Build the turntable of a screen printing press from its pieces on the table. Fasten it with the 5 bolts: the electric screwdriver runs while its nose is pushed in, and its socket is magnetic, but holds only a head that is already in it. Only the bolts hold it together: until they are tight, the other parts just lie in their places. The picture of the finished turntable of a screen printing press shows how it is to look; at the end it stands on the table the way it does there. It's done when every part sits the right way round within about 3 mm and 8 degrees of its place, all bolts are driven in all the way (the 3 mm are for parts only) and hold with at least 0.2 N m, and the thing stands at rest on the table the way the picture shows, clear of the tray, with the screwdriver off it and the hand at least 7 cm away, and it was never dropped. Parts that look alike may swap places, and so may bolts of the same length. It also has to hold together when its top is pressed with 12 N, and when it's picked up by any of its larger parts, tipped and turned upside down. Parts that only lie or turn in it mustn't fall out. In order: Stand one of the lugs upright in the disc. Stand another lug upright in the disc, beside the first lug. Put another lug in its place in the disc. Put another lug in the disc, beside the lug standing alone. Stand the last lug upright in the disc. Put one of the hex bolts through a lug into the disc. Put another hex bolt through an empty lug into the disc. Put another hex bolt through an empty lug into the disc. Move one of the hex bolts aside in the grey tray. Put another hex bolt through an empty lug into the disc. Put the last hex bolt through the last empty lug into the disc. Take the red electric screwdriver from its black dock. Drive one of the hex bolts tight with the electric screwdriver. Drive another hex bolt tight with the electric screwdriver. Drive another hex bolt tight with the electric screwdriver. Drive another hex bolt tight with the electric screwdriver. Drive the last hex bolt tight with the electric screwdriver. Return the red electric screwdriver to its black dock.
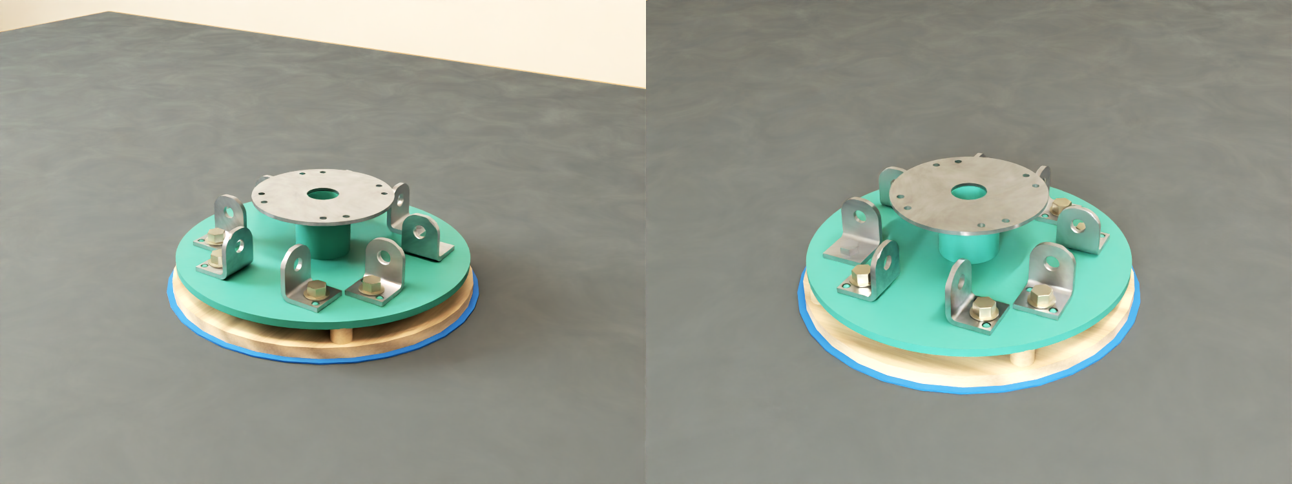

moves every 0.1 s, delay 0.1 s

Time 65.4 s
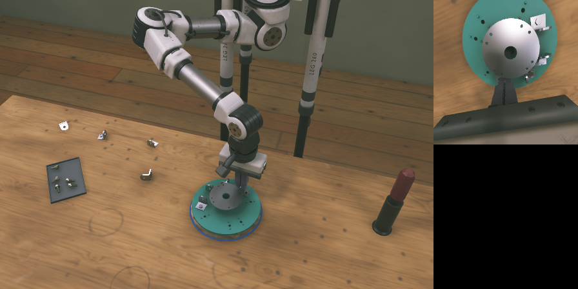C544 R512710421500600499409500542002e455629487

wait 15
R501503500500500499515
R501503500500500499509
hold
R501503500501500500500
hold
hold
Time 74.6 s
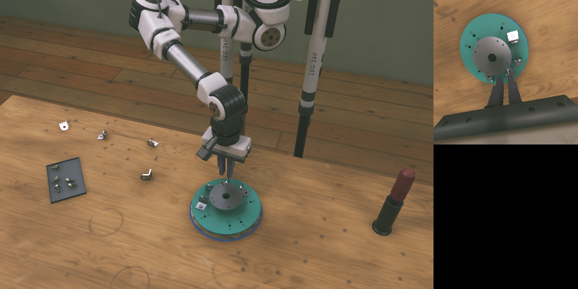C544 R500697424501600500409501542012e451623499

R451494514
R451495514
R452495514
R453495513
R452495514
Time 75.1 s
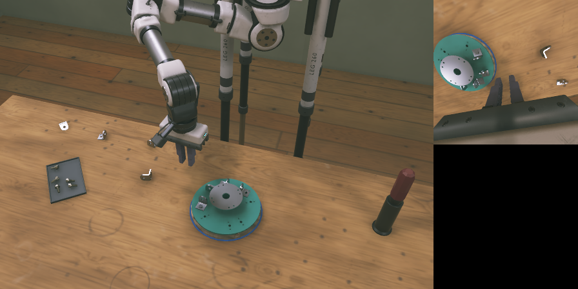C544 R474694431501600500409501542016e447623516

R452495515e497506523
R455495514
R461496512500500501500
R471496508
R482497505
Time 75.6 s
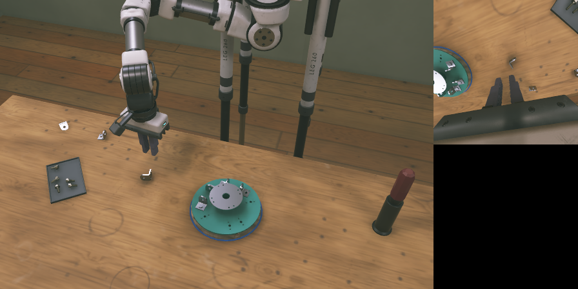C544 R450691438501600500409501542016e446625528

R491499503
hold
R500500500
hold
hold
hold
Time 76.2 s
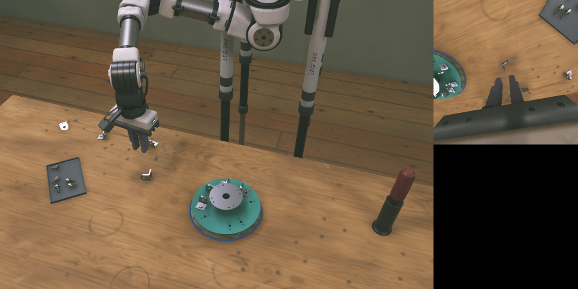C544 R445691439500600500409500542016e446625529

hold
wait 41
R500502500498496501500
R500504499495488502500
R499507499492479502500
R499509499489473502500
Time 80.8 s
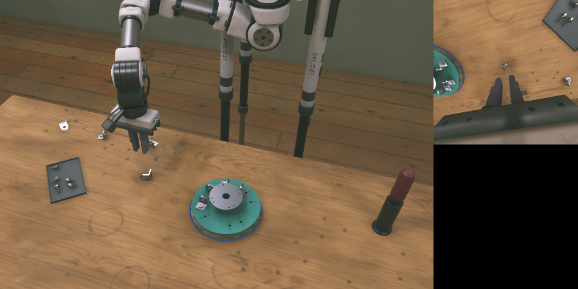C544 R445692439499600495405500531016e446626531

R499510499487469502500
R499511499487468501500
R499511499487468499500
R499511498487468497500
R498511498488468495500
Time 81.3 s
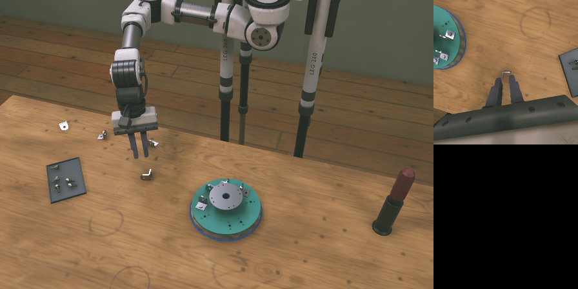C544 R445698438510595472405501469016e445643545

R498512498488468494500
R499512499489468493500
R499511499490468492500
R499511498491468491500
R499512498492468489500
